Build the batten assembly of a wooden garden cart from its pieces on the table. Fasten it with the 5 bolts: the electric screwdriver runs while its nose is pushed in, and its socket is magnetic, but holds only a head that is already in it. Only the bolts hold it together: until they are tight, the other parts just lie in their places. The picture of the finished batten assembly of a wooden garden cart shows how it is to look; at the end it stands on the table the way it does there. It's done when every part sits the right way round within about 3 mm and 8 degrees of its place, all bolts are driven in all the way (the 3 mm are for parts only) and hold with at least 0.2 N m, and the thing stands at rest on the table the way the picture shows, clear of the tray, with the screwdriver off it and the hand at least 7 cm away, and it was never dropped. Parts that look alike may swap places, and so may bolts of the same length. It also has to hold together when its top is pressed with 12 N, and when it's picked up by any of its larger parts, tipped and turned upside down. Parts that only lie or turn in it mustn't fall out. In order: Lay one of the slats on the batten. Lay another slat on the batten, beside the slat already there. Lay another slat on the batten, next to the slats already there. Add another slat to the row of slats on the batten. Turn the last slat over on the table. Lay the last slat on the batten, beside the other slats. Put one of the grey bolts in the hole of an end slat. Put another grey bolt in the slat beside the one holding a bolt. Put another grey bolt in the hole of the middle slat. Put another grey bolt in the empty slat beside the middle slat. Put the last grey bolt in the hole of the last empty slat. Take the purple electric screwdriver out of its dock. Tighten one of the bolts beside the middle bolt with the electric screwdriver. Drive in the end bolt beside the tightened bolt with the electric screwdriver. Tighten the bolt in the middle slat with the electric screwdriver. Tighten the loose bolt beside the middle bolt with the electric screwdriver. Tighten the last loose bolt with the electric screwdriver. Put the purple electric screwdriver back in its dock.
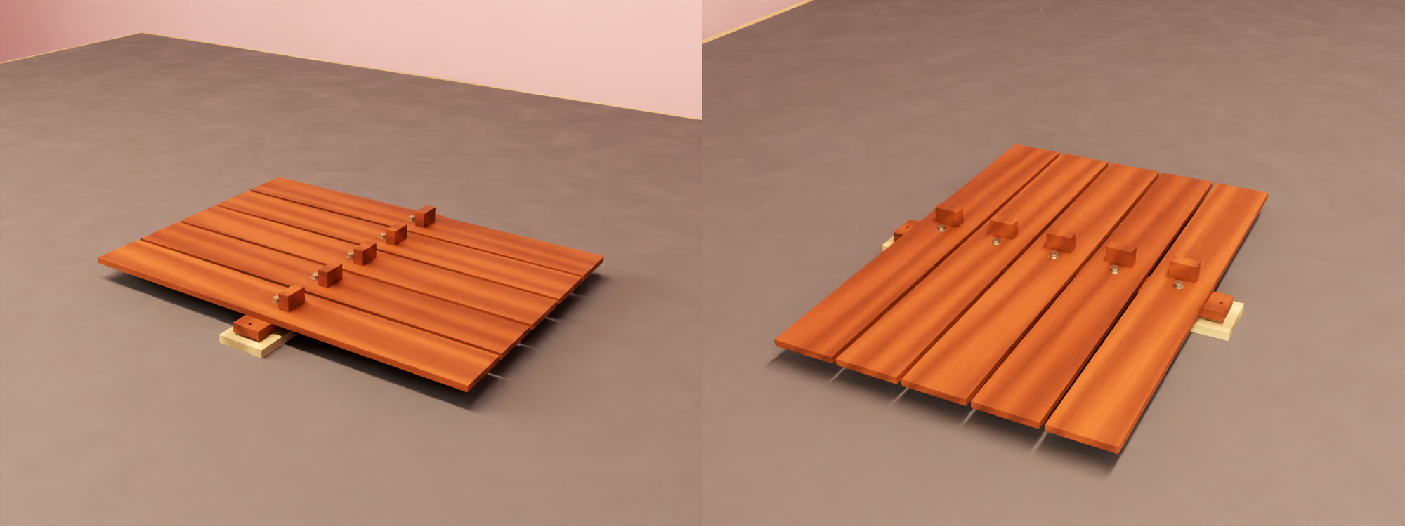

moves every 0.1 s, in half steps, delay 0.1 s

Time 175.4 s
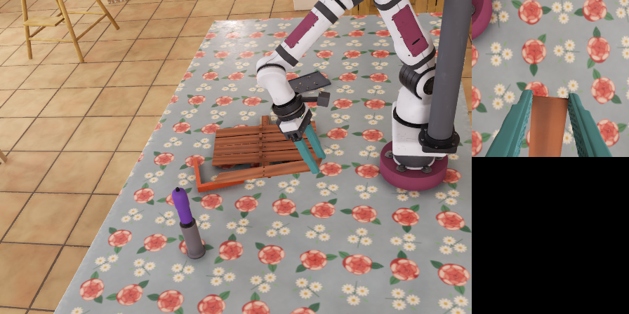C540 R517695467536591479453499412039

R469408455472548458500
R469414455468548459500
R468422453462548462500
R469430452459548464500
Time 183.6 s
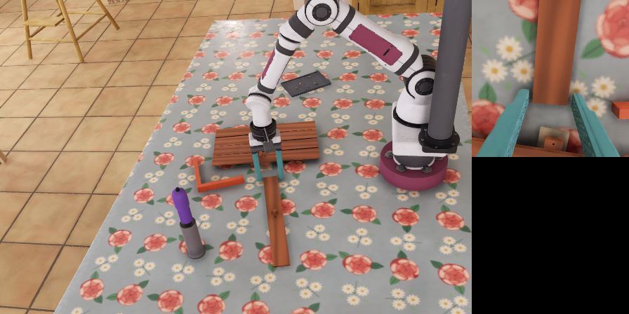C540 R487742511499600495400499496048

R502454458
R503460432
R504468412
R504476404499500499484
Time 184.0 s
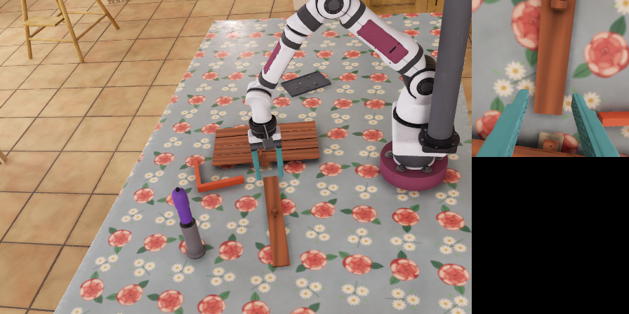C540 R487733499499600496400498496048

R506480400
R505486405
R505502420
R504518442
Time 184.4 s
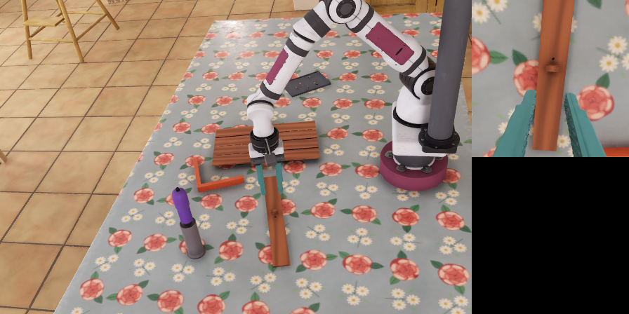C540 R488731480499600496400499496032

R501528469
R500526489
R500516497499500501500
hold
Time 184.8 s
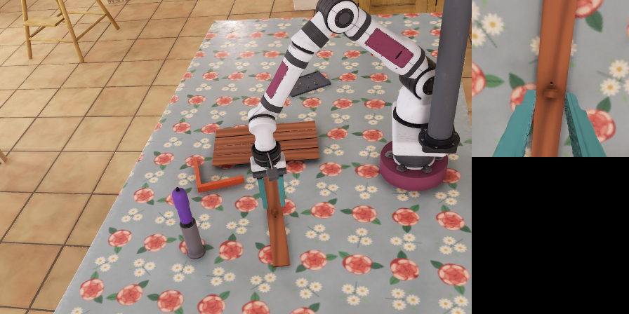C540 R489736476499600496400499496032

hold
hold
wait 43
R499508501
R498522504
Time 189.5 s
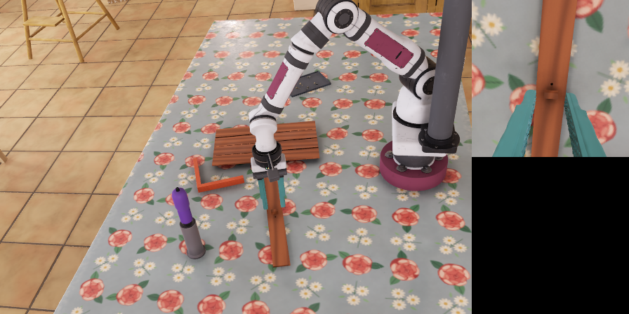C540 R489736476499600495400499496032

R500532506
R500532506
R500526503
R499518501
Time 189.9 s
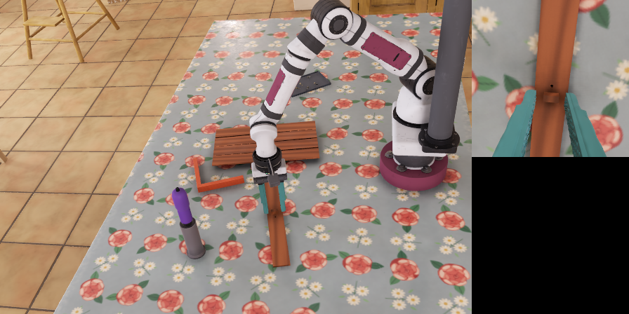C540 R488742477499600495400499496032

R497510500
hold
R500504500
R500504500500500500468
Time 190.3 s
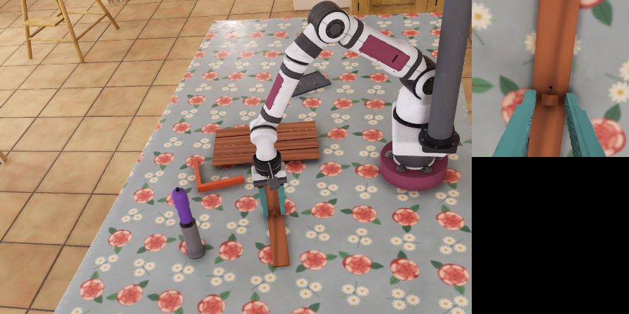C540 R488743477499600496400499496032

hold
hold
hold
R500504500
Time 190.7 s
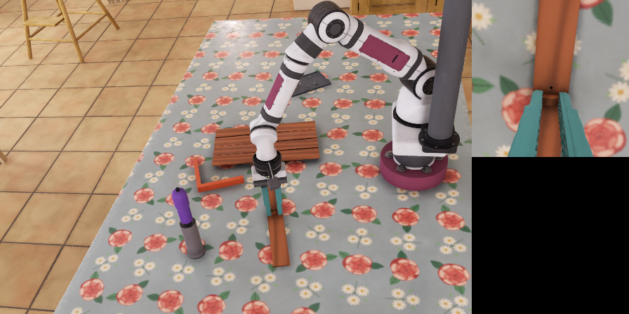C540 R488743477499600496400499496017

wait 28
R500502500
R500484500
R500460503
R499440517500492500500
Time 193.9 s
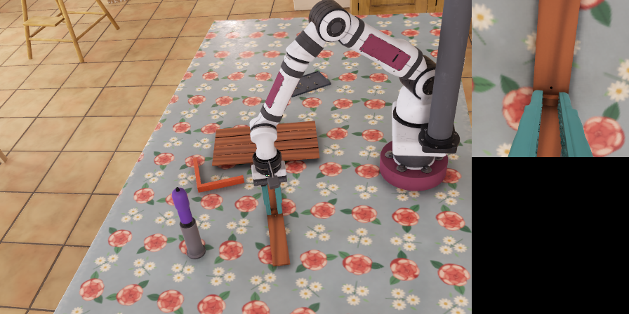C540 R488740477499600495400498496017

R498436540500482500500
R496456566501470499500
R495480592501462499500
R493494604501456499500
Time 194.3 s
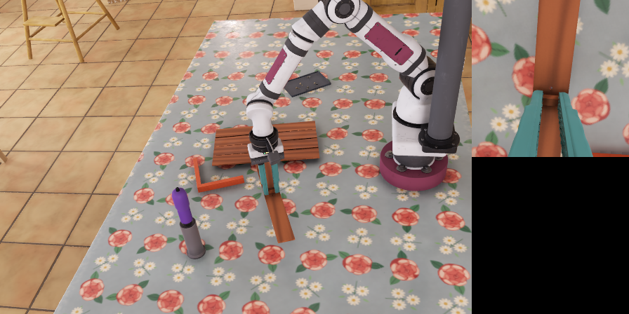C540 R487730489499600494403498477017

R495498607501454499500
R495500607503454500500
R495500610503454500500
R495500610503452500500
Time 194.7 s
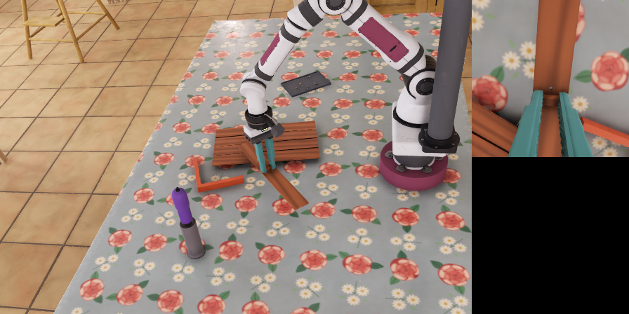C540 R486730511501600494415498447017

R494500609503452500500
R494500609503454500500
R495498610503454500500
R497498612503454500500
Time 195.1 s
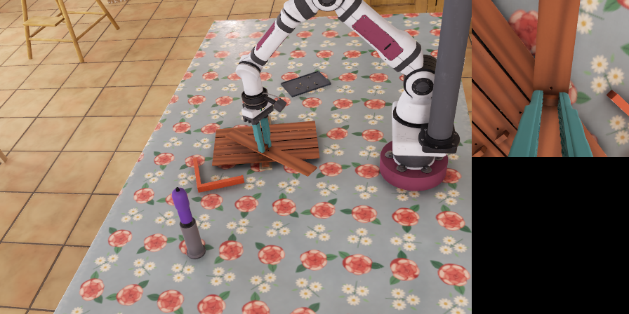C540 R486730532502600494437497423017

R495498610503452500500
R495500610503452500500
R494500609504454502500
R494500609503454500500
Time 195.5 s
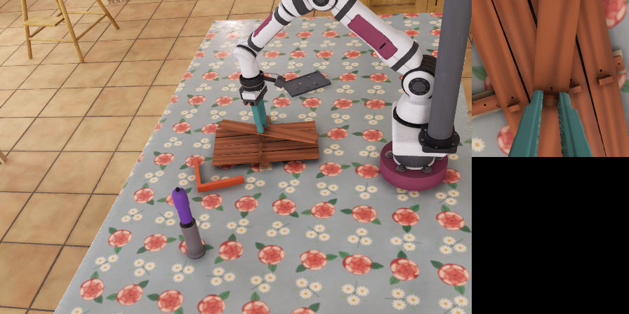C540 R485729554503600496465497406017

R493500607503454500500
R495514592503462500500
R497530568503472500500
R498538540501484501500
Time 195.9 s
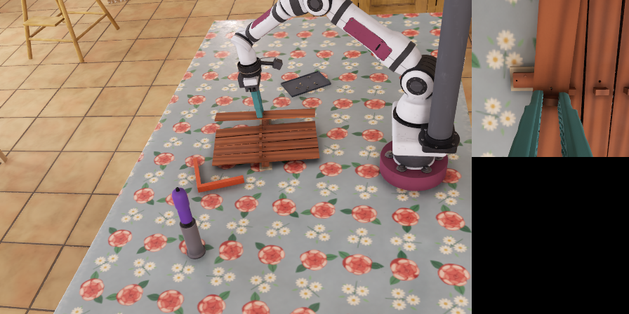C540 R484732572505600497491497400017

R498534515501492501500
R498522504
hold
R500502500
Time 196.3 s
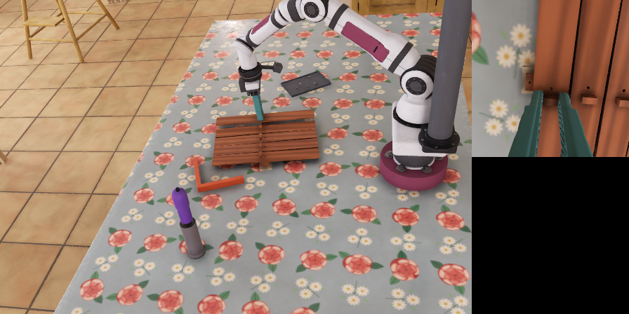C540 R484737574504600498495498400017

hold
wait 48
R500504500
R500508497
R500510497
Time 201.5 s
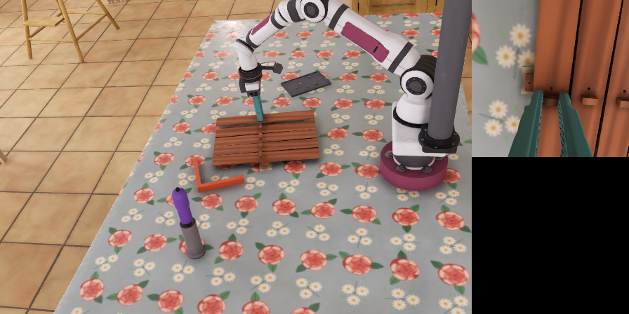C540 R484738574504600498495498400017

R500510497
R500510500
R500508500
hold
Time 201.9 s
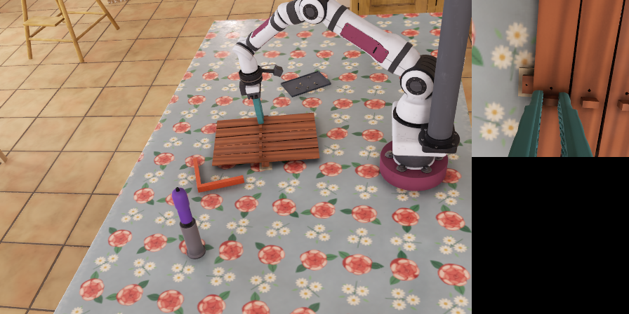C540 R484740574504600498495498400017

R501504501
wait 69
R500502500
R500502500500500500514
R500500500500500500512
hold
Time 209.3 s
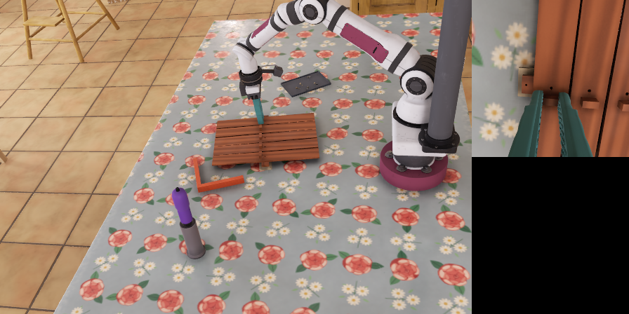C540 R484740574504600498495498400028

hold
hold
R500482500
R501458501500500500540
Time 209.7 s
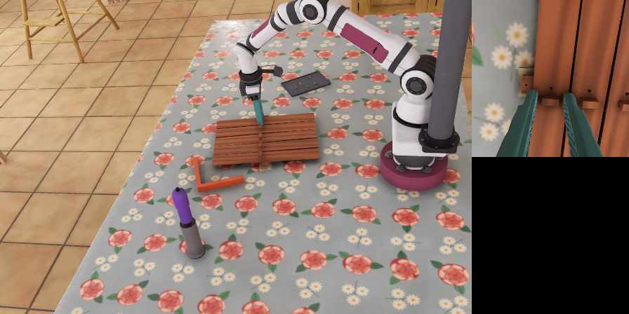C540 R484739574504600498495498400029

R512444513500498500540
R526446528500498500540
R543462547500498503540
R560480565500498503529
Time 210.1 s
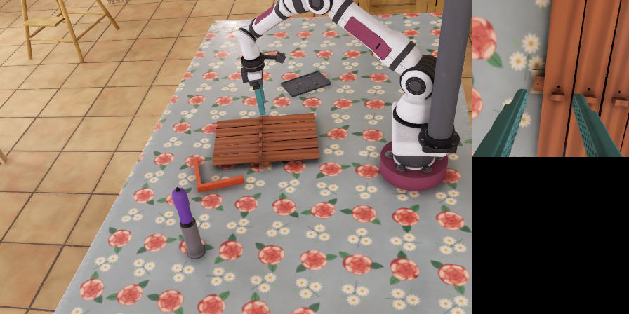C540 R489728579503600498496498400066

R569492578500496503500
R570496582
R570496582501496501500
R570496582501496501500
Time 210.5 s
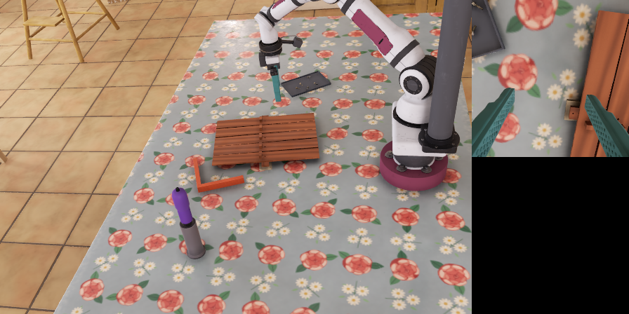C540 R503727595501600498498498400080

R570496582501494501500
R571494584
R572494581501496501500
R570496579501496501500
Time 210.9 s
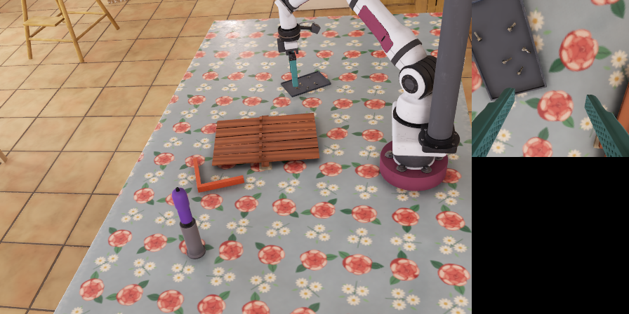C540 R518726612499600497502497400080

R565498574501496501500
R555498563
R542498548503498500500
R528498534503498500500
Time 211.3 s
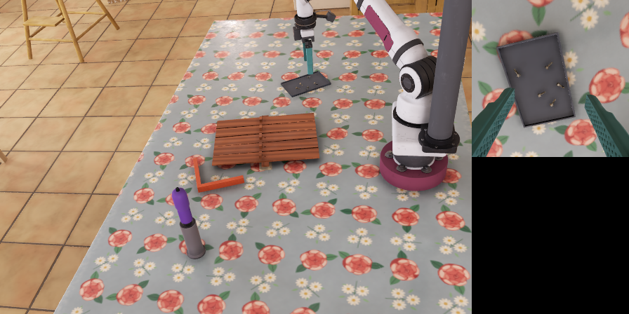C540 R529725625498600497504497400080

R515500519
hold
hold
R500500500
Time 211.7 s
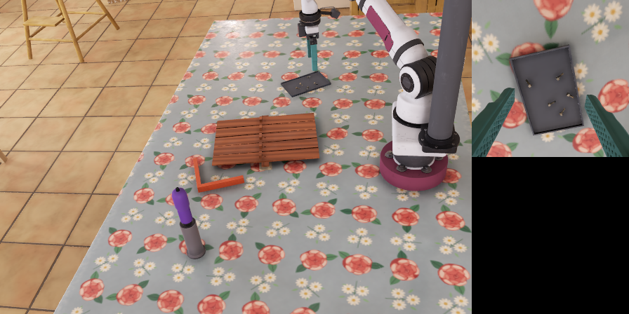C540 R531725627498600498504498400080

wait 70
R497500500500508500460
R494502500499530501460
R492504497500556503460
R489506494501578501460
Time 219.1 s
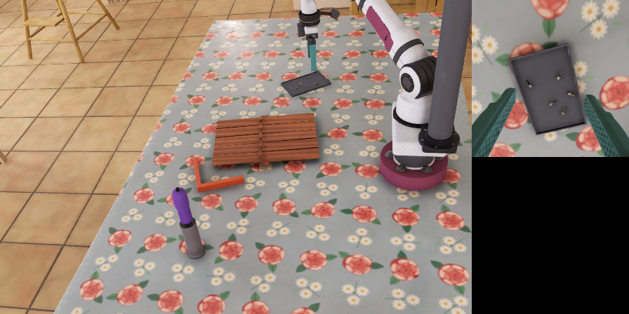C540 R530725627497600498491498400063

R485506492501592501460
R483506494501598501473
R483506494501600501500
R483506494501600501500
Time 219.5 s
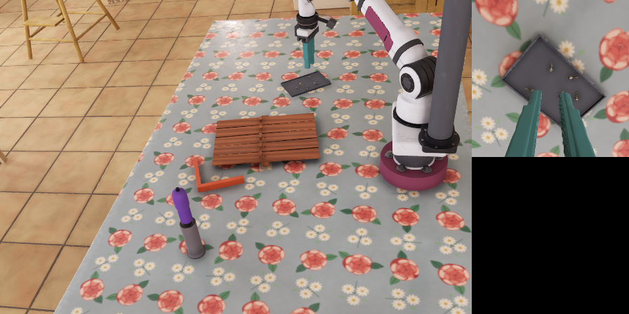C540 R527726626496600502432499426014

R483506494501600501500
R485506495501600501500
R485506495501600501500
R483506494501600501500
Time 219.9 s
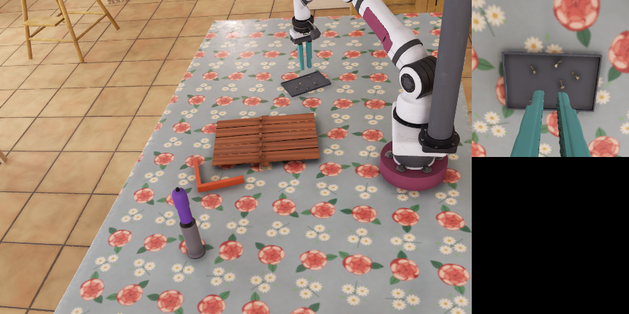C540 R523728626498600505401499488014

R483506494503600500500
R485506495503600500500
R483506494503600500500
R483506494501600499500
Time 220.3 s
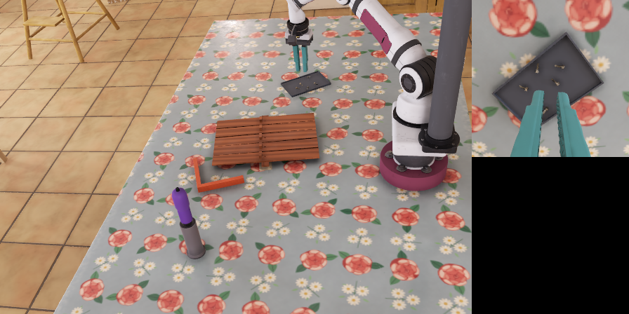C540 R520729625503600506417499556014

R485506495501600499500
R485508495500600500500
R483506494501598499500
R483506494501598499500
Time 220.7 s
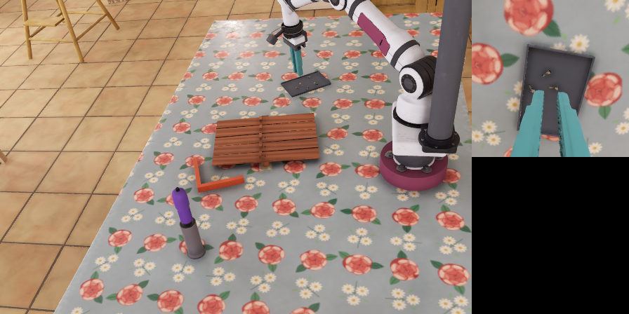C540 R517730625508600503474499596014

R485510495501594499500
R486522497500582500500
R489532497500562500500
R493536498500534500500
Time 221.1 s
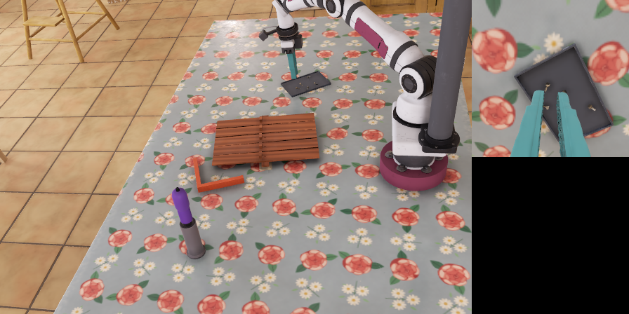C540 R515733623509600497535499594014

R497530500
R499516501
hold
hold
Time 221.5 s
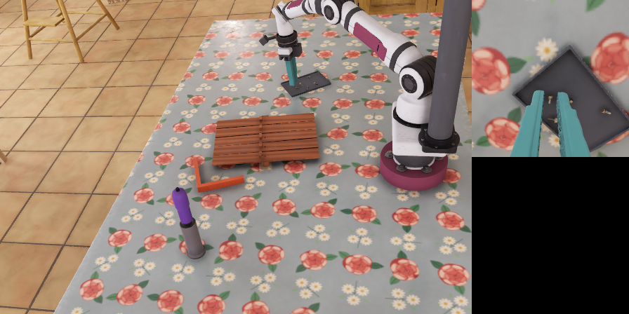C540 R515739623509599496544499590014

hold
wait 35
R503510497
R507524496500498500500
R510528496
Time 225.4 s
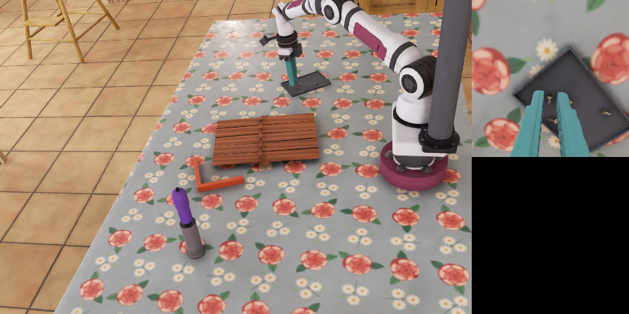C540 R515740623509600497543499590014

R506524497
R501514499
hold
R500504500
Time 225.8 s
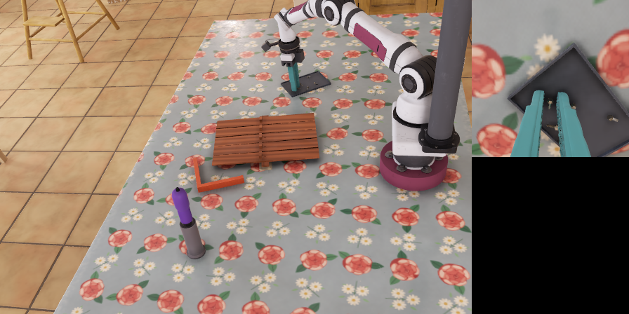C540 R516744623509600497542499591014

R500504500500500500486
hold
hold
hold
hold
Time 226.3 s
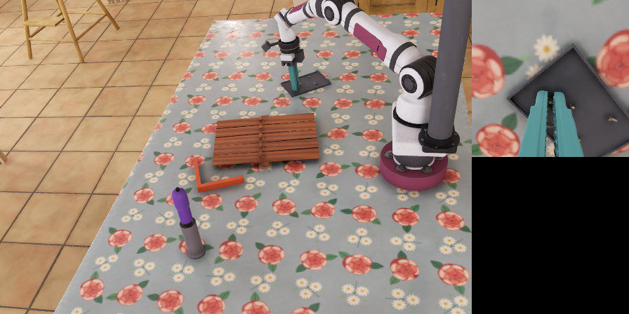C540 R516744623509600497542499591006

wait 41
R500502497
R500482497
R497458494497498503500
R488442473485488514500
R481444444472476526500
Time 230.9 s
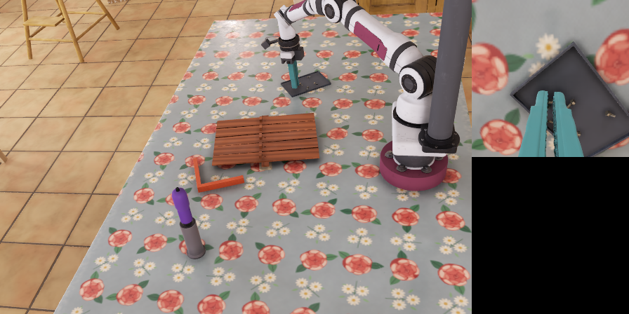C540 R515738622507600496541501591006

R475462417461466544500
R470476400457462556500
R468484394458464566500
R468484394460470572500
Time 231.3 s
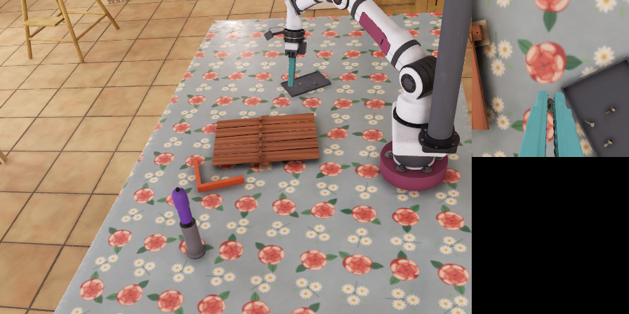C540 R510732605481594471513532594006

R471484394466480575500
R472486398471490575500
R473486400476502574500
R473486400479510568500
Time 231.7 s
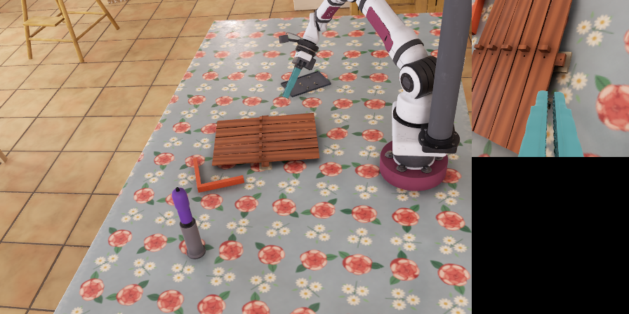C540 R503729584443565449480549585006

R473488400488520560500
R472490401494524552500
R472490401504526540500
R473490400513524529500
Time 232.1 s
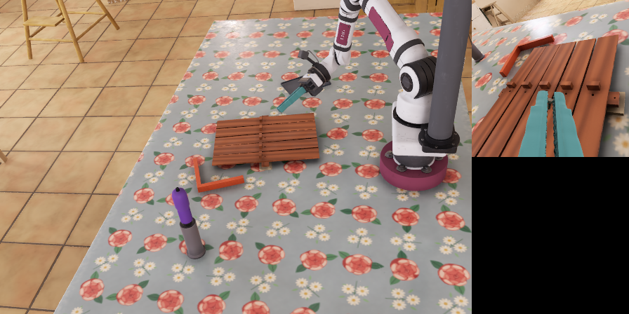C540 R497727564416533456474545585006

R473492400526518520500
R472494401538510512500
R472502404546500506500
R473512411548494502500
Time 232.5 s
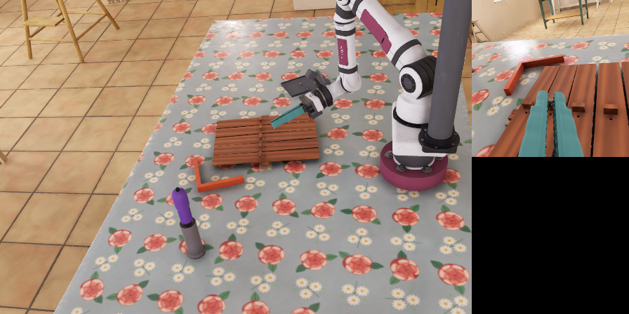C540 R492725544408530473480523595006

R473528435537492502500
R476542462523494501500
R481544482
R488536492
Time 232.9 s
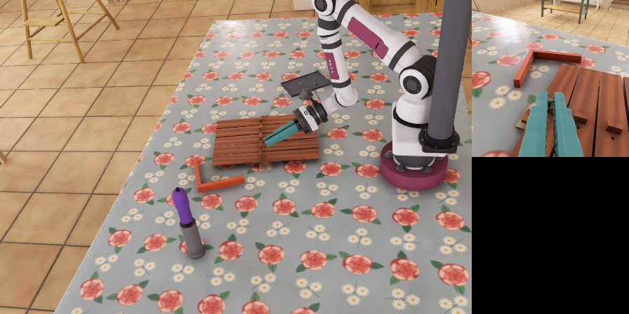C540 R486731532409535477476501597006

R494520497501500499500
hold
hold
hold
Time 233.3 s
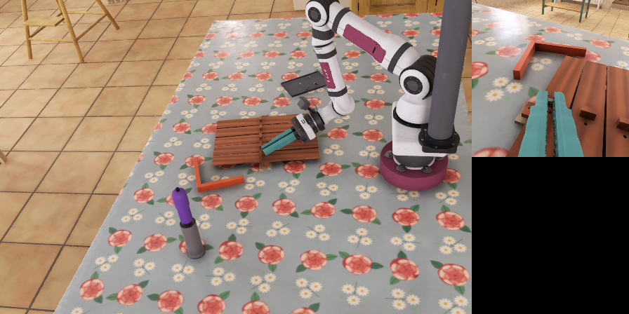C540 R485735532409535477476500597006

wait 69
R499500501
R496502501
R493504501
R496508501
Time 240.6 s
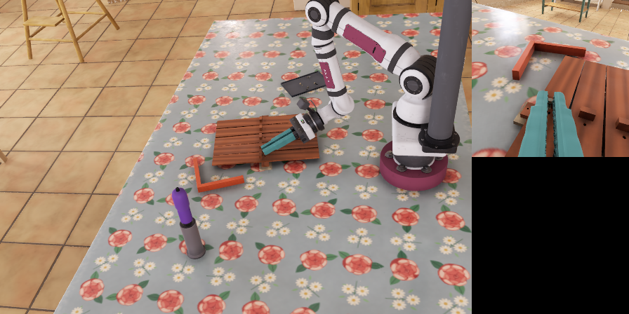C540 R484735532409535477476500597006

R500510500
R500510500
R500508500
hold
